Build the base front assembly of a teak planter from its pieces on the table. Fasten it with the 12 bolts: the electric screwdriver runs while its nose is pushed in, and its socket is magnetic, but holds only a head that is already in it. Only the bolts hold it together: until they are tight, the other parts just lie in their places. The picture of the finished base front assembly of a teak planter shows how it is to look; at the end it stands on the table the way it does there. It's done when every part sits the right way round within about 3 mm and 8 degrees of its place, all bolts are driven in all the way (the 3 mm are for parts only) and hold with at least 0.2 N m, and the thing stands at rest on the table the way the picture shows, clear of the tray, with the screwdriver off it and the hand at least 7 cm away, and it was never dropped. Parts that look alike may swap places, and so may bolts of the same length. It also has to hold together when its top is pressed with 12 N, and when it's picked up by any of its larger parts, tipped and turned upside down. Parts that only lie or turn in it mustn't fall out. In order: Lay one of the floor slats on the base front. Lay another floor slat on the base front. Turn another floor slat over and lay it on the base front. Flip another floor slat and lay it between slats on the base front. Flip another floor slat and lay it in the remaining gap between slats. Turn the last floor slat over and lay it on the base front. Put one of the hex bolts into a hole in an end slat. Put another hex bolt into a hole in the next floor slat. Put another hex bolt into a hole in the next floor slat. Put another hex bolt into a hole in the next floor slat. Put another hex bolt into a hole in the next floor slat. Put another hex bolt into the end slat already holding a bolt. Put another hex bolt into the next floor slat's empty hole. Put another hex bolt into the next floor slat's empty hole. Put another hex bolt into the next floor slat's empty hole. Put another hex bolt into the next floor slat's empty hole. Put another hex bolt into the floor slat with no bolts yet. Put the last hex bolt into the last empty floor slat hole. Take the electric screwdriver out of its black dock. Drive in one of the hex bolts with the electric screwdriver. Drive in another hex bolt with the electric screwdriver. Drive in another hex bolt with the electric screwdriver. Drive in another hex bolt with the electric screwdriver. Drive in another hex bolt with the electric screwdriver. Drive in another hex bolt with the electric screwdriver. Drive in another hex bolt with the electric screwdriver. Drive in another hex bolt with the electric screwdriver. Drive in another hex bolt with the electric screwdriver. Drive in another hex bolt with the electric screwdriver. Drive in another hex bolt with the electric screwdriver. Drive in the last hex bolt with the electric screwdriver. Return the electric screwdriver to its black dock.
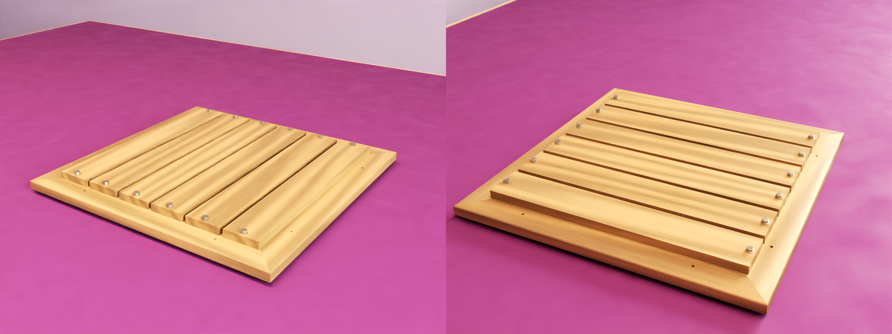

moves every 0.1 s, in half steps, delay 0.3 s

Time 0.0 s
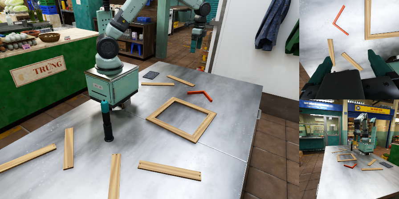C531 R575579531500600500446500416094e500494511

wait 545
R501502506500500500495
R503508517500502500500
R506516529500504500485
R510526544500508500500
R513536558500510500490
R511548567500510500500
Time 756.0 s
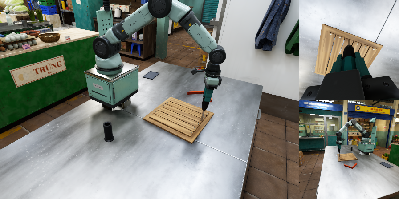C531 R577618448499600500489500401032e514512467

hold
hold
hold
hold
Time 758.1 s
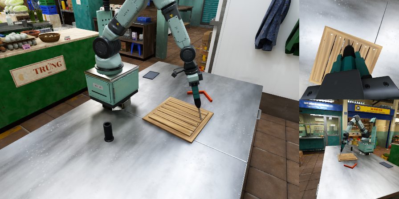C531 R565617453531595489487492401032e500495474

R518486461510500524500
R515492464508500523500
R512498469508500520500
R511500478505500513500
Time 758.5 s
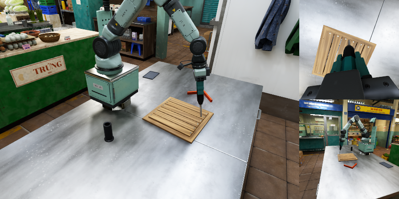C531 R567608447517598494488496401032e499496470

R506500487503500507500
R503498495500500503500
hold
R500498500500500500500
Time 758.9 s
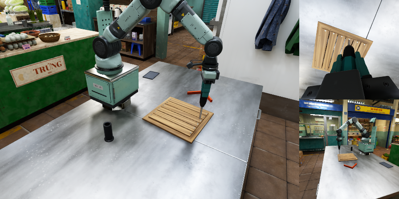C531 R570607440501600500489500401032e505504464

hold
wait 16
R497506500
R494518501
R494526501
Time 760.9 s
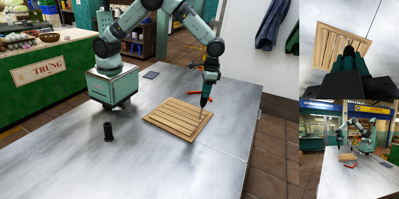C531 R571607440500600500489500401032e506505464

R496528499
R498526499
R500522500
R502518501
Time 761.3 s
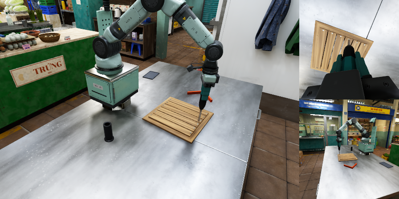C531 R570612440500600500489500401032e507506463

R500516500
hold
hold
hold
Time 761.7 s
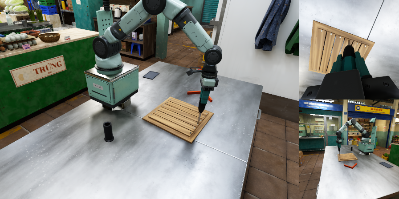C531 R570616440500600500489500401032e509508462

hold
R499510502
hold
R497510500
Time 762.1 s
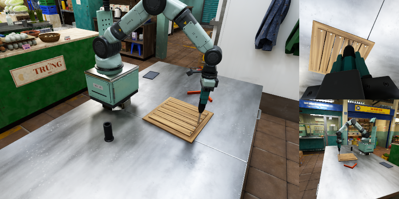C531 R570616440500600500489500401032e509509462

hold
R497510500
hold
hold
